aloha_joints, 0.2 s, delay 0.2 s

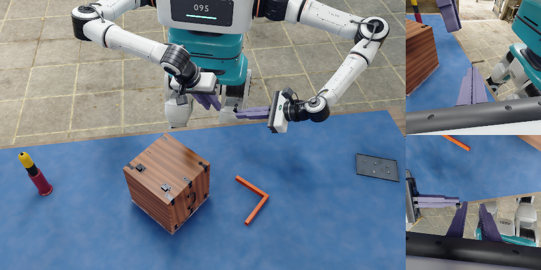R joints 101 13 -94 86 -56 75 -102, 387 80 272, -29 35 -89, -21 -93 -30, 26. L joints 88 73 -111 106 -28 61 -84, 348 169 207, -19 -87 -46, -96 8 26, 0. Torso joints 384. Base. Camera 1166 181 1091, -62 -11 -78, -17 98 1
[1.536, 1.281, -1.930, 1.857, -0.490, 1.072, -1.459, 0.00, 1.756, 0.225, -1.644, 1.494, -0.977, 1.309, -1.773, 0.20, 0.384, 0.000, 0.000, 0.000]

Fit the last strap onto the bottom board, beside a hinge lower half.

[1.439, 1.114, -1.874, 1.770, -0.302, 1.020, -1.581, 0.00, 1.752, 0.226, -1.647, 1.496, -0.981, 1.304, -1.774, 0.20, 0.388, 0.000, 0.000, 0.000]
